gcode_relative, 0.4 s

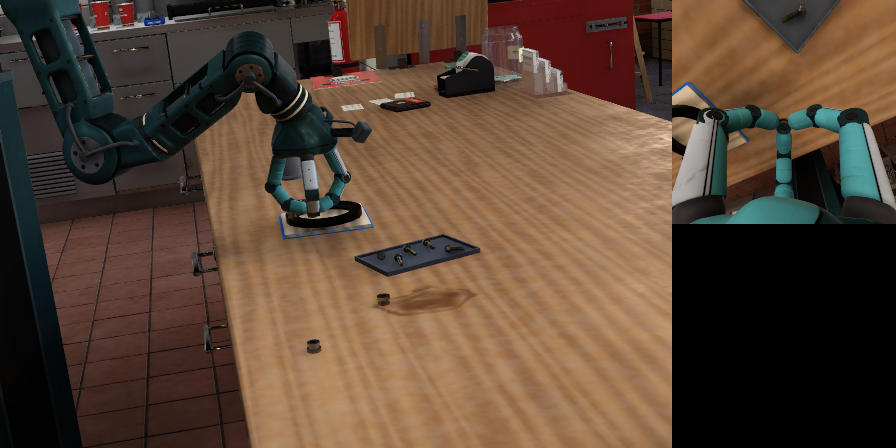R 434 82 820, 0 -1 -100, -56 -83 0, 13, tips 0 -15 136, 13 7 136, -13 7 135. Base. Camera 995 -1219 1194, -36 89 -27, 93 35 -11

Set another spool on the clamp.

G91 G1 X-20.5 Y88.1 Z-11.0 A0.2 B0.1 C0.0 S9.7
